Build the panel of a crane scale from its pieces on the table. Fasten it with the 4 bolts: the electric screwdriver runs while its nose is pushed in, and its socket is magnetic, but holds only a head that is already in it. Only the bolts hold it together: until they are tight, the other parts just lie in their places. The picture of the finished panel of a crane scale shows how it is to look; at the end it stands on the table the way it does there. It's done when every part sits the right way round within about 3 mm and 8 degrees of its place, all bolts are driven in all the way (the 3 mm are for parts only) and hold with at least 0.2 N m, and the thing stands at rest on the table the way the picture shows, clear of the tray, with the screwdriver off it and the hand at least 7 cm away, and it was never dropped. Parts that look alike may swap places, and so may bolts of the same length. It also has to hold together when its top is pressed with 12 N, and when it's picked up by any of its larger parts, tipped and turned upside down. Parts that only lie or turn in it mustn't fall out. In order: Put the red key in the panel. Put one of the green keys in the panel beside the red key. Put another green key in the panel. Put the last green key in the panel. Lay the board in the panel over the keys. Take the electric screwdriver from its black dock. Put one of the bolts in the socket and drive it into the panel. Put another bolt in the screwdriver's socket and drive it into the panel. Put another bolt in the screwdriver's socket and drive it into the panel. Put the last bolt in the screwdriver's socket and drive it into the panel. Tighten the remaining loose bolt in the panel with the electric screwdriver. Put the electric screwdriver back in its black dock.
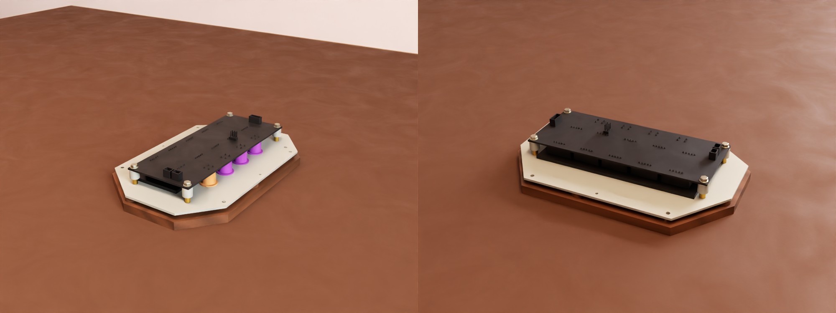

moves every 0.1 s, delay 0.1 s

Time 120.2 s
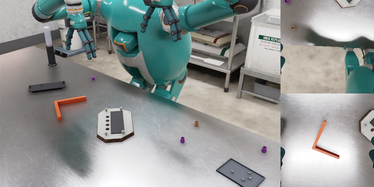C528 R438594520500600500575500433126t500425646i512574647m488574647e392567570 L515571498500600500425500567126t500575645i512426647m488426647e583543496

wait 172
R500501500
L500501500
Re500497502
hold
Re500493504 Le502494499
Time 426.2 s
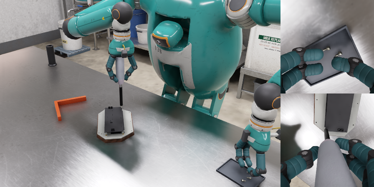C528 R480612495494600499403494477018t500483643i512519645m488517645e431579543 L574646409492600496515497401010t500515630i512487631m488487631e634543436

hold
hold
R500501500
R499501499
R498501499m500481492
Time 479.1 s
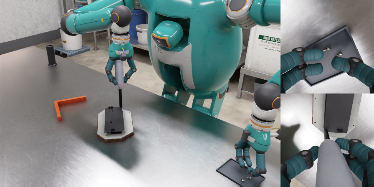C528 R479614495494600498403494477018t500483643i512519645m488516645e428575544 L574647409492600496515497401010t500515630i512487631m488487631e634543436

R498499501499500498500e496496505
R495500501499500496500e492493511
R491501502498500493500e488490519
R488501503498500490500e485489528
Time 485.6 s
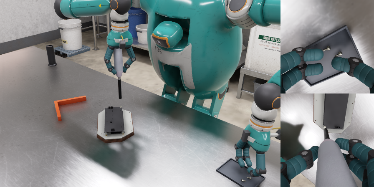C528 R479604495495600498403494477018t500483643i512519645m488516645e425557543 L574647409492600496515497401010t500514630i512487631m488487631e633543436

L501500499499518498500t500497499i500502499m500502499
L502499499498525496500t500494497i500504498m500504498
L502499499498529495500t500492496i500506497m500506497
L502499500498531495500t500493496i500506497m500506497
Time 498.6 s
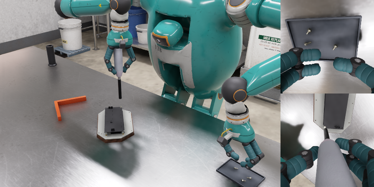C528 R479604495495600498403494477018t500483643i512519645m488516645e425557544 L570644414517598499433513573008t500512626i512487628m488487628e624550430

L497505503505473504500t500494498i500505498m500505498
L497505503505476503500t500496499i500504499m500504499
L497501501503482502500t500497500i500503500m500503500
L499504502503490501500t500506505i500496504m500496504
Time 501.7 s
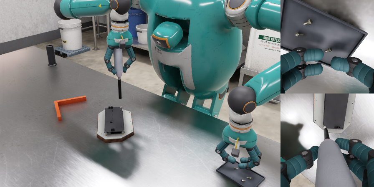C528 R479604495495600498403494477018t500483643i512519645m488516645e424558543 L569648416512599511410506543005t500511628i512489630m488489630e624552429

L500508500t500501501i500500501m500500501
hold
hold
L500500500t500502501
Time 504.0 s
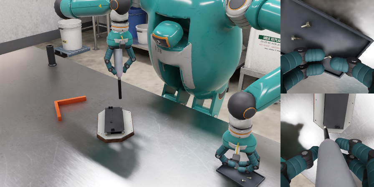C528 R479604495495600498403494477018t500483643i512519645m488516645e425557543 L569651416511599511410506542000t500509629i512492630m488492631e624555429

L500503500t500496500i500505500m500505499
Lt500501500i500501500m500501500
Lt500499499i500502500m500502499
L501501500t500498498i500502499m500503498
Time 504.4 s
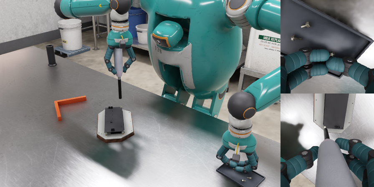C528 R479604495495600498403494477018t500483643i512519645m488516645e425557543 L569651416511599511410506542000t500508629i512495629m488494630e624555429

Lt500497498
L500500500t500497499
Lt500499500i500501501m500501500
hold
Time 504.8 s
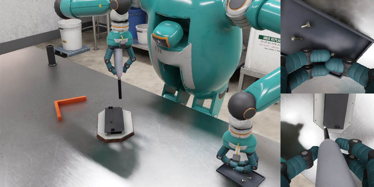C528 R479604495495600498403494477018t500483643i512519645m488516645e425557543 L569651416511599511410506542000t500506628i512496629m488496629e624555429

Lt500499500i500501500
hold
hold
hold
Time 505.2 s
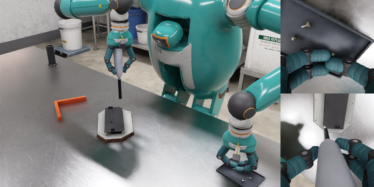C528 R479604495495600498403494477018t500483643i512519645m488516645e425557543 L569651416511599511410506542000t500506628i512496629m488496630e624555429

Le504510503
L500497500
L501492501m500502499
L499486500
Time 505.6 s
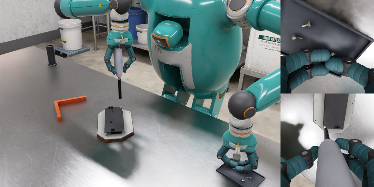C528 R479604495495600498403494477018t500483643i512519645m488516645e425557544 L569649416512599511410506542000t500506628i512496629m488496630e625556430

L499483500
L499487500i500501500
Rm500481492
hold
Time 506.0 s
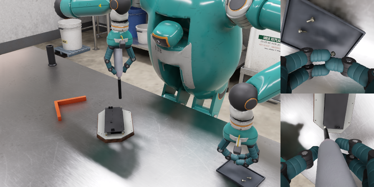C528 R479604495495600498403494477018t500483643i512519645m488516645e425557544 L569644416511599511410506542000t500506628i512496630m488496630e626554431

L500500500t500498499
hold
hold
hold
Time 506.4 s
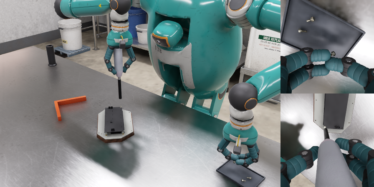C528 R479604495495600498403494477018t500483643i512519645m488516645e425557544 L569644416511599511410506542000t500506628i512496630m488496630e626554431

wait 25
L501502500
L501506500
L501510500
L500512500
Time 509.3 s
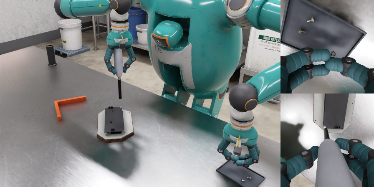C528 R479604495495600498403494477018t500483643i512519645m488516645e425557544 L569647416512599511410506542000t500506628i512496630m488496630e626555431

L500511500
L500509500
L500506500500500500500
hold
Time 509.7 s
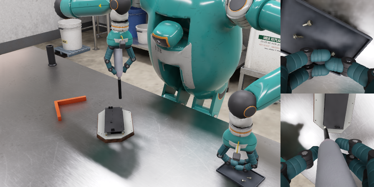C528 R479604495495600498403494477018t500483643i512519645m488516645e425557544 L569651416512599511410506542000t500506628i512496630m488496630e625557430

hold
hold
hold
hold
Lt500500499i500500499m500500499
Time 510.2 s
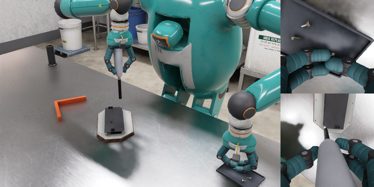C528 R479604495495600498403494477018t500483643i512519645m488516645e425557544 L569651416512599511410506542000t500506628i512496630m488496630e625558430

Lt500503500i500497500m500497500
Lt500505501i500495501m500494501
Li500494501
Lt500503501i500496501m500496501
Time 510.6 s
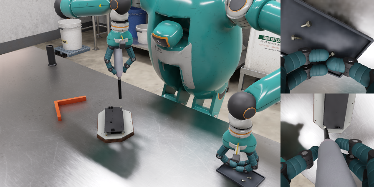C528 R479604495495600498403494477018t500483643i512519645m488516645e425557544 L569651416512599511410506542001t500510629i512491630m488491630e625558430

Lt500503501i500496501m500497501
Lt500503500i500496501m500497500
Li500496501
L500500500i500496501
Lt500502500i500496501m500498500
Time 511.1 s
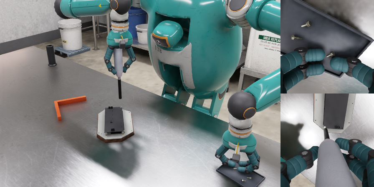C528 R479604495495600498403494477018t500483643i512519645m488516645e425557544 L569651416512599511410506542008t500513629i512487631m488488631e625557430

Li500496500
L500499500t500502500i500496500m500498500
L500497500
L500494500t500503500m500497500
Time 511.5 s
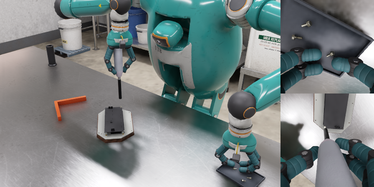C528 R479604495495600498403494477018t500483643i512519645m488516645e425557544 L569650416512599511410506542013t500515629i512483631m488486631e625557430

L500492500i500500501
L500490500t500503500i500499500m500497500
L500489500m500497500
L500490500t500502501
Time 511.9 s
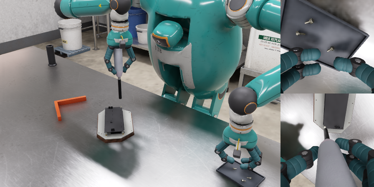C528 R479604495495600498403494477018t500483643i512519645m488516645e425557544 L569645416512599511410506542018t500518629i512483631m488483631e626555431

L500493500t500502501i500498500m500498500
L500496500t500502500
hold
hold
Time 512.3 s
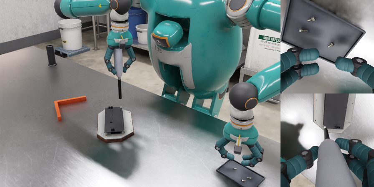C528 R479604495495600498403494477018t500483643i512519645m488516645e425557544 L569644416512599511410506542022t500520629i512481631m488481631e626554431

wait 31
Lt500496500i500504500m500504500
L499501500500496501500t500494500i500505500m500505500
L497503499500491502500t500499500i500501500m500501500
L498505499499489503500t500497498i500502498m500502498
L498506500499490503500t500494497i500505497m500505497
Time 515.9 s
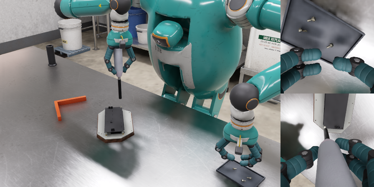C528 R479604495495600498403494477018t500483643i512519645m488516645e425557544 L568645416509599512406504534015t500517629i512484631m488484631e627554431

L499504500499493502500t500491495i500508496m500508496
hold
Lt500495498i500505499
Lt500506504i500496503m500496503
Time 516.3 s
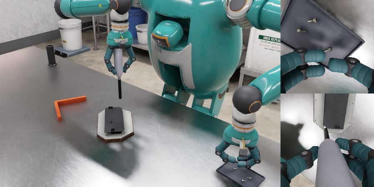C528 R479604495495600498403494477018t500483643i512519645m488516645e425557544 L568646415505599511404502527000t500508625i512491627m488491627e627554431

Lt500507505
hold
hold
Lm500499501
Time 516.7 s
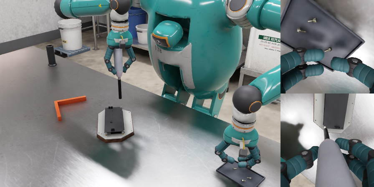C528 R479604495495600498403494477018t500483643i512519645m488516645e425557544 L568646415505599511404502527011t500515629i512487630m488487631e627554431

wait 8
L500502500500501500500t500499499m500501499
L501506500500502500500t500496498i500502499m500503498
L501508501500502500500t500494497i500504498m500505498
L501508501t500492496i500507497m500507497
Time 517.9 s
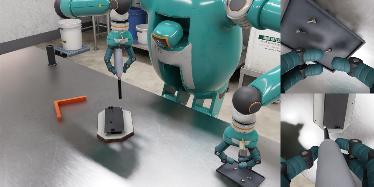C528 R479604495495600498403494477018t500483643i512519645m488516645e425557544 L568648416506599511404502528008t500513628i512487630m488488630e627555431

L500506500500501501500m500505498
L500503500t500504503i500498502m500497502
L500501500500500500500
hold
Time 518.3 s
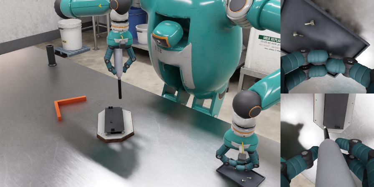C528 R479604495495600498403494477018t500483643i512519645m488516645e425557544 L568650416505599511404501530001t500509627i512491629m488491629e627556431

hold
hold
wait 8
L500501500
L499502500
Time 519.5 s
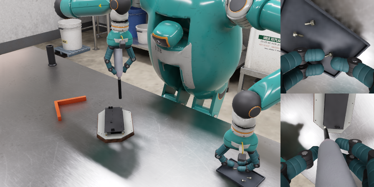C528 R479604495495600498403494477018t500483643i512519645m488516645e425557544 L568650416505599511404502529008t500513629i512488630m488488630e627556431

L500503500
hold
L500502500
hold
Li500499501
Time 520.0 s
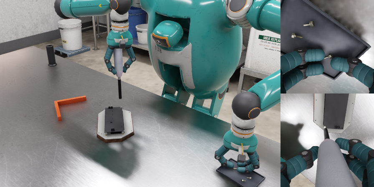C528 R479604495495600498403494477018t500483643i512519645m488516645e425557544 L568651416505599511404502529008t500513629i512489630m488488630e627557431

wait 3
Li500499502
Li500498502
hold
Lt500495500i500504501m500505500
hold
L500501500t500495500m500505500
Lt500496500i500504501m500505500
Lt500501500i500500501m500501500
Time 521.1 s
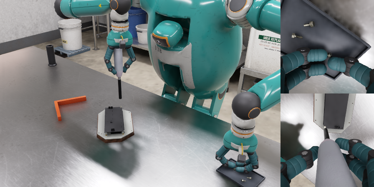C528 R479604495495600498403494477018t500483643i512519645m488516645e425557544 L568651415505599511404502529000t500508629i512492630m488493631e627557431

L500500500t500499499i500501500m500502499
Lt500496497i500503499m500503498
L500501500t500495497m500504498
hold
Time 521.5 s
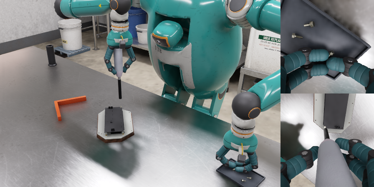C528 R479604495495600498403494477018t500483643i512519645m488516645e425557544 L568651415505599511404502529000t500506628i512495630m488496630e627557431

Lt500499500i500501500m500501500
Lm500501500
hold
hold
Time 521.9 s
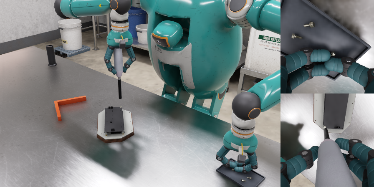C528 R479604495495600498403494477018t500483643i512519645m488516645e425557544 L568651415505599511404502529000t500505628i512496629m488496630e627557431

hold
hold
Le505511503
L500498500
L501493501
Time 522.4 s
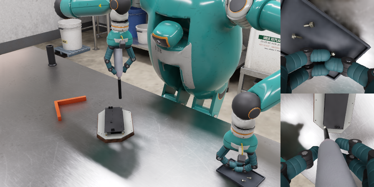C528 R479604495495600498403495477018t500483643i512519645m488516645e425558543 L568651416505599512404502529000t500505628i512496629m488496630e628559432

R500498500 L499487499
L499485500
L499487500t500498499
hold
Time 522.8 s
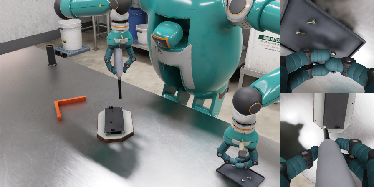C528 R479604495495600498403494477018t500483643i512519645m488516645e425558543 L568646416505599511404502529000t500505628i512496630m488496630e629556432

Lm500502499
hold
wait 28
L500501500
L500505500
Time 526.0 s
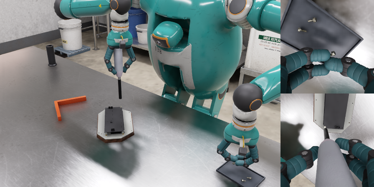C528 R479604495495600498403494477018t500483643i512519645m488516645e425558543 L568645415505599511404502529000t500505628i512496630m488496630e629556432

L501509500
L501511501
L500511501
L499509500
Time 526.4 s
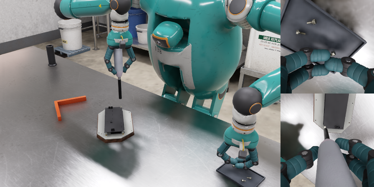C528 R479604495495600498403494477018t500483643i512519645m488516645e425558543 L568649416505599512404502529000t500505628i512496630m488496630e628559432

L500505499
L500502500
hold
hold
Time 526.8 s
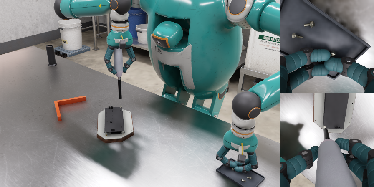C528 R479604495495600498403494477018t500483643i512519645m488516645e425558543 L568651416505599511404502529000t500505628i512496630m488496630e628559432

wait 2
Lt500499500
Lt500502500i500498500m500498500
Lt500505501i500496501m500495501
Lt500506501i500495501m500494501
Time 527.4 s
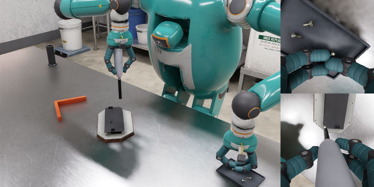C528 R479604495495600498403494477018t500483643i512519645m488516645e425558543 L568651416505599511404502529000t500508629i512493630m488494630e628559432

Lt500504501
hold
Lt500503500i500496500m500497500
Li500496500
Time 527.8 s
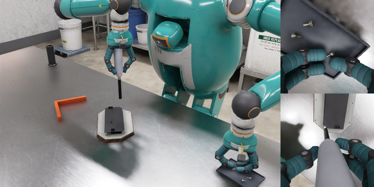C528 R479604495495600498403494477018t500483643i512519645m488516645e425558543 L568651416505599511404502529005t500512629i512490630m488490631e628559432

Lt500502500
Li500499500
Lt500502500i500499500m500498500
Li500499500
L500498500t500502500i500498500m500497500
L500496500
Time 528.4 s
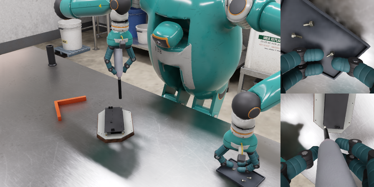C528 R479604495495600498403494477018t500483643i512519645m488516645e425558543 L568650416505599511404502529011t500515629i512487630m488486631e628559432

L500493499t500502500i500497500m500497499
L500491500
L500489500t500504500i500496500m500497500
L500490500
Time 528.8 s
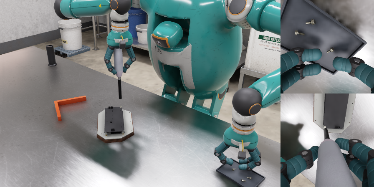C528 R479604495495600498403494477018t500483643i512519645m488516645e425558543 L568647415505599511404502529016t500517629i512484630m488484630e629557432

L500492500t500503500i500497500m500497500
L500495500m500498500
L500497500
hold
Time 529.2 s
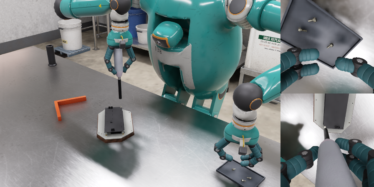C528 R479604495495600498403494477018t500483643i512519645m488516645e425558543 L568644415505599511404502529021t500520629i512481631m488481630e629556432

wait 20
Ri500474489
hold
hold
hold
hold
hold
hold
hold
hold
hold
hold
Lt500498500i500502500m500501500
L500500500500498500500t500495500i500505500m500505500
L499500500499496501500
L498502500499492502500t500499500i500501500m500501500
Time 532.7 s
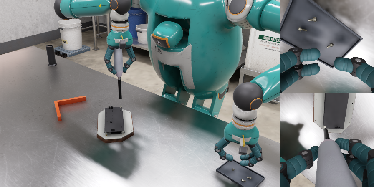C528 R479604495495600498403494477018t500483643i512519646m488516645e425558543 L568644415504599511403501525013t500515629i512485631m488485630e629555432

L499505500499489503500t500498499i500502499m500502499
L499506500499489503500t500495497i500505498m500504498
L499504499499492502500t500491495i500507496m500507496
L499502500499495501500t500492496i500507497m500506497
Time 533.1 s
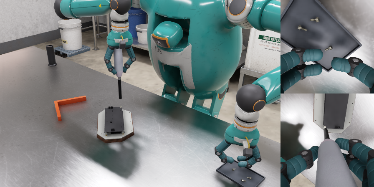C528 R479604495495600498403494477018t500483643i512519646m488516645e425558543 L567646415499599510401498512006t500511627i512489629m488488629e630555433

L499501500t500503503i500498502m500498502
hold
hold
hold
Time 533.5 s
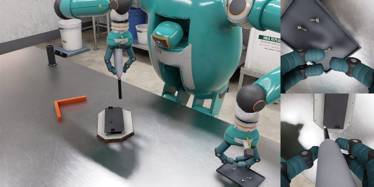C528 R479604495495600498403494477018t500483643i512519646m488516645e425558543 L567647415499600509401498510009t500514629i512487630m488487630e630555433

hold
Lt500501500
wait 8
L500501500t500499500
L500504500500501500500t500497499i500502499m500502499
L501508500500502500500t500494497i500504498m500504498
L501509500t500493496i500506497m500506497
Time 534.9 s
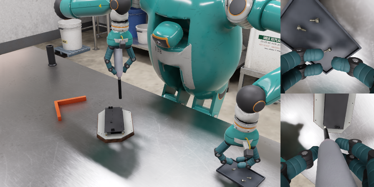C528 R479604495495600498403494477018t500483643i512519646m488516645e425558543 L567648415499600509401498512007t500512628i512488630m488488630e630557433

L500507500t500501501i500500501m500500501
hold
L500501500i500497502
hold
